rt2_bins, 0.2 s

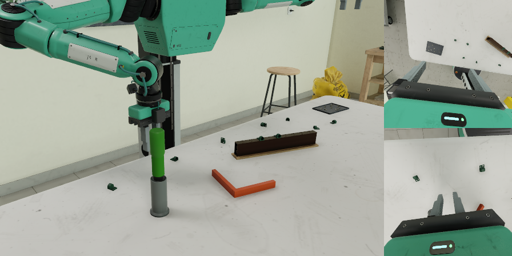R 429 -414 109, 0 1 -100, -14 99 1, 25. L 499 488 461, 0 0 -100, 0 -100 0, 110. Base. Camera 1161 -896 500, -70 61 -36, 65 76 0

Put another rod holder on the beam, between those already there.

0 119 93 117 128 128 140 197 128 128 128 128 128 128 0 128 128 128
